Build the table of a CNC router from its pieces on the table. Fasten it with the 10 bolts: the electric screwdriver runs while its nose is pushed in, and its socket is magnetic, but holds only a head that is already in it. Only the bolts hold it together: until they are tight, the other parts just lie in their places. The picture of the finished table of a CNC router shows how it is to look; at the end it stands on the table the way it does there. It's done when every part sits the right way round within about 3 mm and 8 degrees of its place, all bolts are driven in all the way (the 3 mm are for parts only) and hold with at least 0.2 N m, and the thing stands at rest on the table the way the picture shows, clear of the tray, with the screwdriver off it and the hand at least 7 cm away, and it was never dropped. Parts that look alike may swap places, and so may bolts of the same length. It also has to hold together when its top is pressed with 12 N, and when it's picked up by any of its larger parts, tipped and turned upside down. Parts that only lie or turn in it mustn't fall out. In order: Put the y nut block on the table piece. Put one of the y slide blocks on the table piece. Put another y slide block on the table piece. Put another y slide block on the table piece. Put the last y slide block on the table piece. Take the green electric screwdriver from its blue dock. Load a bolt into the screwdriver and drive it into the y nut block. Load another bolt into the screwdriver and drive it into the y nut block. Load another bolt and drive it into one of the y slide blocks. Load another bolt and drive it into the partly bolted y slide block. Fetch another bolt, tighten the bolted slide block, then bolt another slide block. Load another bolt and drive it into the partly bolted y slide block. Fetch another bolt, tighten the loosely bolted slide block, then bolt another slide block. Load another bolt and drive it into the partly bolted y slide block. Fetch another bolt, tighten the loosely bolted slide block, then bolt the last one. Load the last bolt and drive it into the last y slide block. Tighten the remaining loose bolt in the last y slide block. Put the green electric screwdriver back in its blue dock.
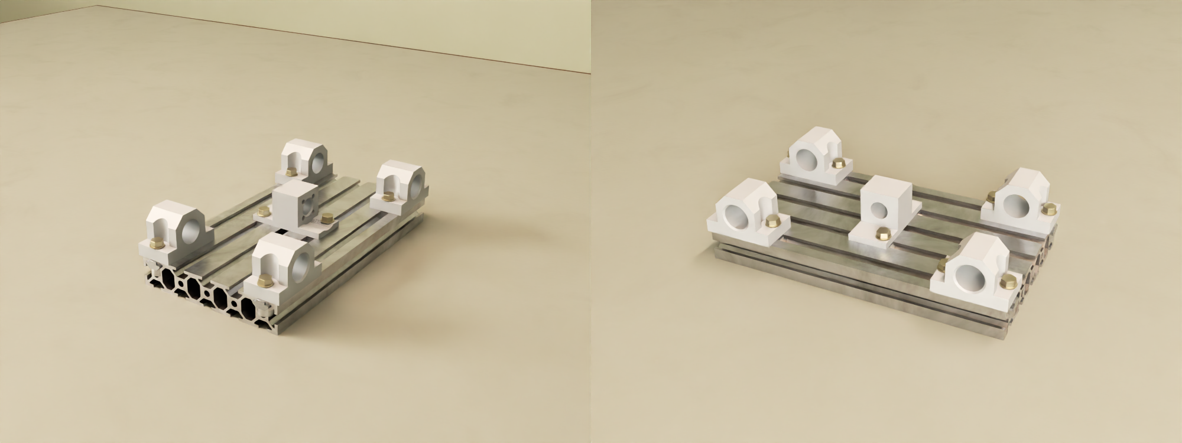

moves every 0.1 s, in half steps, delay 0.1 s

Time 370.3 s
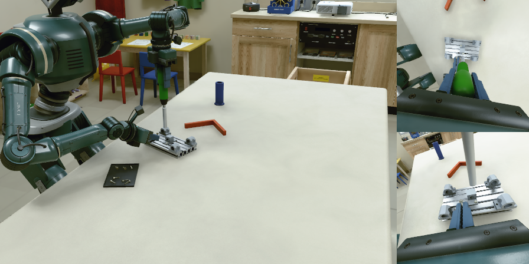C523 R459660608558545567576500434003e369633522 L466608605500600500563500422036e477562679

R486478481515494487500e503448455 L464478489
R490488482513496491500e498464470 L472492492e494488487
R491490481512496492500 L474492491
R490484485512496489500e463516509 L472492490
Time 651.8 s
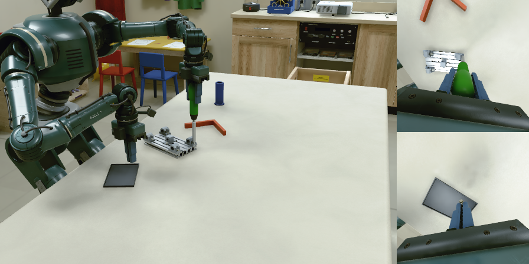C523 R445656553505600497574494433003e382623517 L494623602499600500563501422036e479572676

R532494567530500474500 L500508500
R532494570530500477500
R531492569530498477500
R531492566529498475500
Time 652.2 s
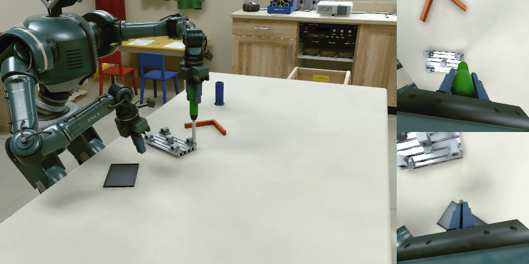C523 R451655568523595520574496433003e380628520 L494623602499600500563501422036e479572676

R529492567529498475500
R529490567529498475500e487526522
R529488567530498477500 L500508500
R528488569530498477500
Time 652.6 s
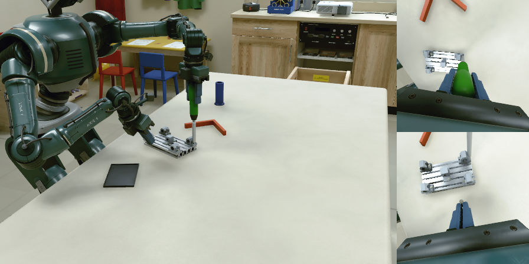C523 R458653583539583540574497433003e377634525 L494623602499600500563501422036e479572676

R528488569529500475500 L500508500
R527488567530500474500
R528488566530498474500
R528492563528498478500 L500508500
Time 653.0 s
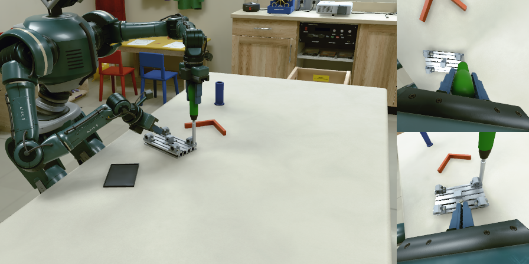C523 R463651597550567555574499433003e374641533 L494624602499600500563501422036e479572676

R530510559522498483500e497524537
R529526549515500487500
R523536533508500493500 L500508500
R514538519
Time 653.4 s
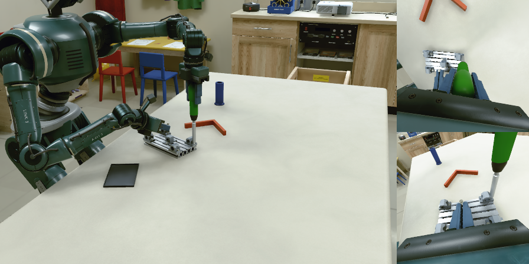C523 R470653610558548566575500434003e373646541 L494624602499600500563501422036e479572676

R507530508500500500500
R501520502
R500514500 L501508502
R500510500
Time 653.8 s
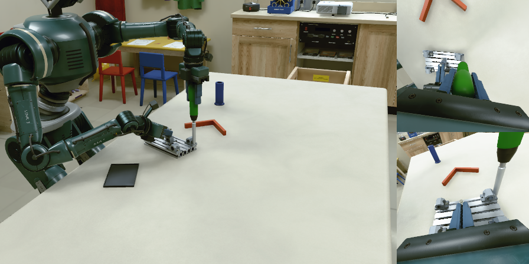C523 R471659612558548566575500434003e373648544 L493624602499600500563501422036e479572676

L500504500
L500500500
L500498500
hold
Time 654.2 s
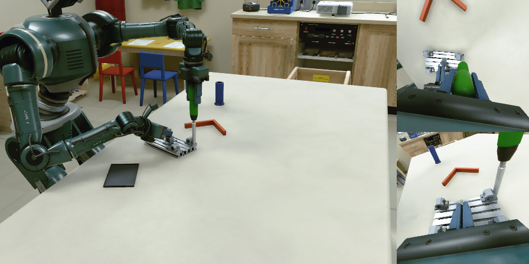C523 R471659612558547566575500434003e373648544 L493624602499600500563501422036e479572676

hold
hold
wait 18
L502494499
L502484499
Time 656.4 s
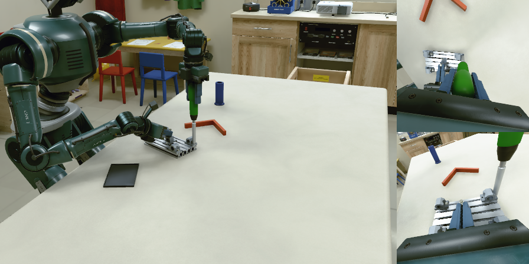C523 R471659612558547566575500434003e373648544 L493624603499600500563501422036e479572676

L500474500
L500470500
L500464500
L500452500e496472498
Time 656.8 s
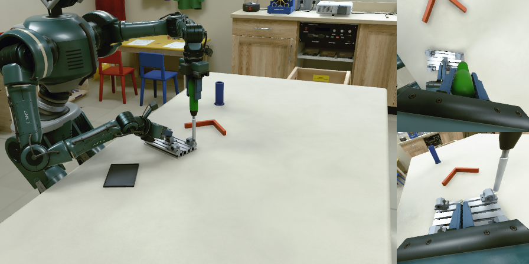C523 R471659612558547566575500434003e373648544 L494619603499600500563501422036e478570676

R502498499 L487436501
R500482497 L467424502
R491468487503498497500 L439434503
R474466470508492493500 L413458504e496474511
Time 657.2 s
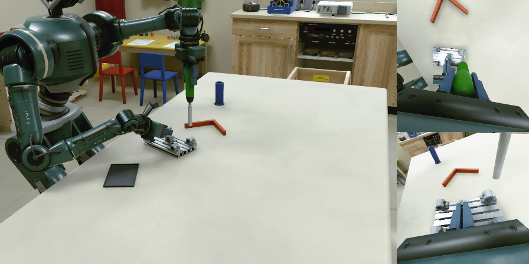C523 R471656612558548566575500434003e373648544 L489605603499600500563501422036e477564676

R466474461511488491500 L408480504
R470480462511488491500 L413486504
R483486480508492493500 L432492504
R498486501505496496500 L454496503
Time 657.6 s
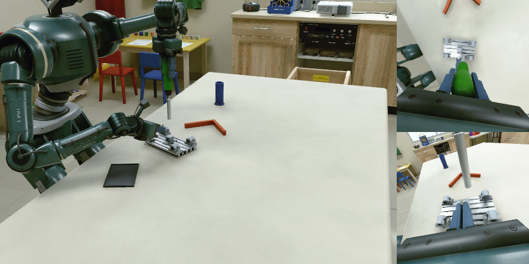C523 R465651604555539573580500440003e367644536 L470600603500600500563500422036e477560677

R506492510 L474500501e497492500
L489500499
hold
hold
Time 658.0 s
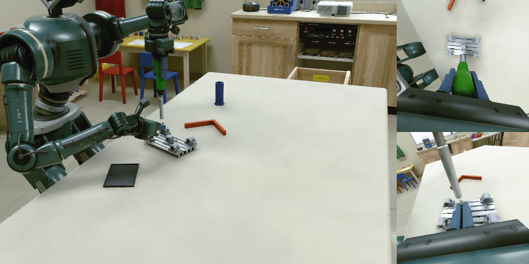C523 R466650605555538575581500441003e368644536 L465600603499600500563501422036e476558677

hold
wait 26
R500498500500504500500
R499496498500512500500
R497496497500518500500e480506507
